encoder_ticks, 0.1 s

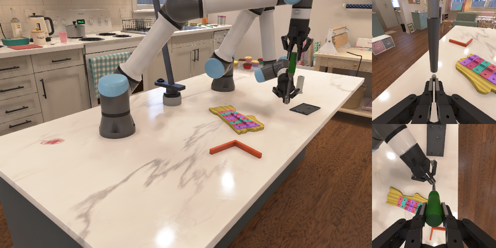R joints 39 39 44 82 90 -45, 559 161 301, 0 0 -100, 99 -10 0, 29. L joints -14 28 140 194 28 118, 548 182 95, 40 -81 -43, -89 -45 0, 3. Camera 979 -1115 516, -57 72 -39, 78 62 1
2494,2492,2548,2986,3068,1536,29,1893,2367,3644,4252,2370,3394,3

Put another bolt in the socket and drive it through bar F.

2494,2489,2567,3004,3068,1536,0,1893,2367,3644,4252,2370,3394,0
